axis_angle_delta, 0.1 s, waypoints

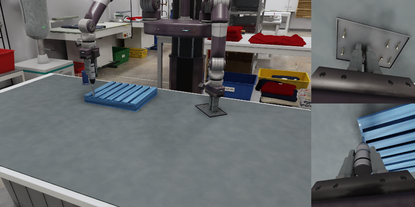R 568 -290 176, -1 -1 -100, -100 9 1, 33. L 423 309 15, 0 0 -100, -70 -71 0, 12. Base. Camera 1628 515 532, -85 -36 -38, -39 92 0

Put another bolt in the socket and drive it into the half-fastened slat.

right position: 0.0 0.0 -0.3; rotation: 0.05 -0.49 0.87 0.9; gripper: 0.0
left position: 0.0 0.0 0.1
base: 0.0 0.0 0.0
